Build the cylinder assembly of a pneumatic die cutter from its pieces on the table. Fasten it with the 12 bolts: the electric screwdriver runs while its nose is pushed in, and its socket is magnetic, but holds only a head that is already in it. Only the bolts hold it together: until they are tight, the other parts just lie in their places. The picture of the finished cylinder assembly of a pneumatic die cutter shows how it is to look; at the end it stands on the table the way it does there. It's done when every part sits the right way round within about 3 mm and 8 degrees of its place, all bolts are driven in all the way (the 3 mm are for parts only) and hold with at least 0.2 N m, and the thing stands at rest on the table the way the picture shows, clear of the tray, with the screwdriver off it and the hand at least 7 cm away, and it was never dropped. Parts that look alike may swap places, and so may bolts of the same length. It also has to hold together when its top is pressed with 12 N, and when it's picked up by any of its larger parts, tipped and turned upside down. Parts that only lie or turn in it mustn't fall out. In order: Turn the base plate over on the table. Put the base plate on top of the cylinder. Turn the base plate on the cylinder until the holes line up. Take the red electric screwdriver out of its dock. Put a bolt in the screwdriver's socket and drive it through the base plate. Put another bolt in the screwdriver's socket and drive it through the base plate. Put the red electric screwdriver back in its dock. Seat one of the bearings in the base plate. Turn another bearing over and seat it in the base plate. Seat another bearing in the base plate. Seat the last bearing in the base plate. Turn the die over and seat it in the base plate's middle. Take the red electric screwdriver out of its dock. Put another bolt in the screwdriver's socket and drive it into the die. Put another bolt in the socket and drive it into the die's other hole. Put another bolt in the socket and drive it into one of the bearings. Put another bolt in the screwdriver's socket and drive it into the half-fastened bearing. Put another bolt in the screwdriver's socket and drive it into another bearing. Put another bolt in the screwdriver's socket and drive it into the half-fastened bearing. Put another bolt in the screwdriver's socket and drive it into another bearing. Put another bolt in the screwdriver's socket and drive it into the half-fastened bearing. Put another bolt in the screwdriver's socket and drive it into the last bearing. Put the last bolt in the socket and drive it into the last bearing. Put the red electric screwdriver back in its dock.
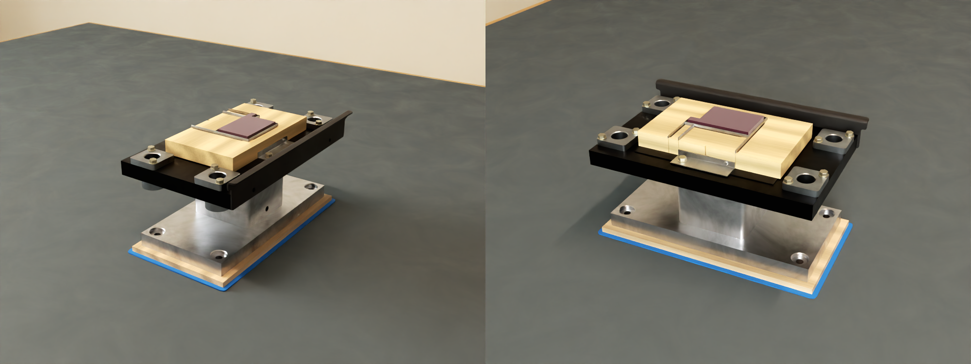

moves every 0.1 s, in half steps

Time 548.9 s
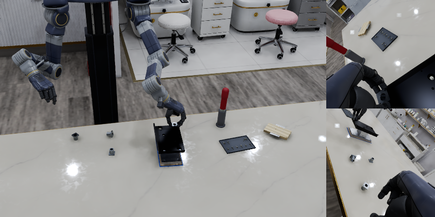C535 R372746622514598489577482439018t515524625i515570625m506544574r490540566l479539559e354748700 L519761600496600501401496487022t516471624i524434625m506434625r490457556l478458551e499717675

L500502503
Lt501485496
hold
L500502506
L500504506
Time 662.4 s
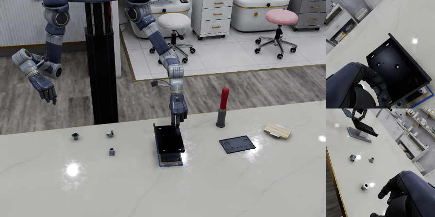C535 R372746622514598489577482439018t515524625i515570625m506544574r490540566l479539559e354747700 L518761601500600501488499599023t515473624i524435625m507435625r490460566l479461559e513729701

Lt501483495i499508498m499508497
Lr500500497l501500497
Lt501484496i499509498m500509497r500500497l501500497
Lr500500497
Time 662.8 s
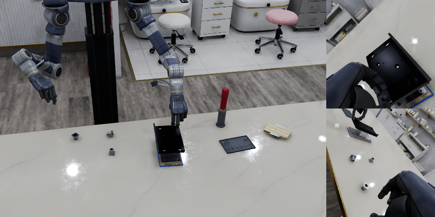C535 R372746622514598489577482439018t515524625i515570625m506544574r490540566l479539559e354747700 L518760601500600501488499599021t515472624i524436626m506436625r490460562l480461555e513729701

Lr500500497l500500498
Li499508497r500500497l500500498
Ll500500498
Lr500499498l500499498
hold
Lr499499498
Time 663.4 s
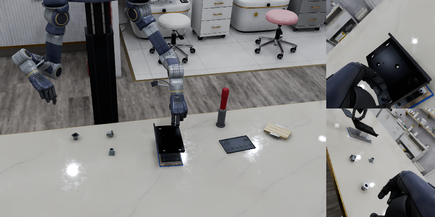C535 R372746622514598489577482439018t515524625i515570625m506544574r490540566l479539559e354747700 L518761601500600501488499599021t515472624i524436625m506436625r490459557l479460552e513729701

L500500500r499499499l500499499
Lt502483495
L500500500r500499499l500499499
L500500503r500499499
L500500508m500507497r500498499
L499502510
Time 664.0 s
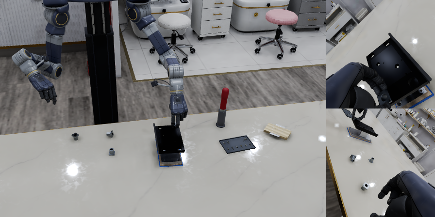C535 R372747622514598489577482439018t515524625i515570625m506544574r490540566l479539559e354747700 L518761601500600501488499599021t515472624i524435625m507435625r490458556l478459551e513730701

L499502507m499509497
L500502503t501485496i498510498
L501502501
L503502500
